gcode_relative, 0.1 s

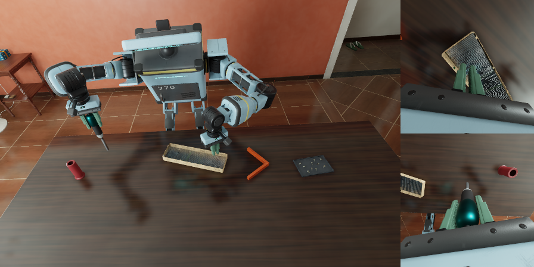R 533 -287 293, 0 0 -100, 27 -96 0, 34. L 534 204 87, 0 0 -100, 43 -90 0, 8. Base. Camera 1236 200 887, -72 -6 -69, 0 100 -8

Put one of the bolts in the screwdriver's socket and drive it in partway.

T1 G91 G1 X-4.6 Y22.7 Z-0.4 A0.1 B0.1 C4.0 S19.7
T2 G91 G1 X3.9 Y11.7 Z-1.4 A0.0 B0.0 C5.0 S8.8
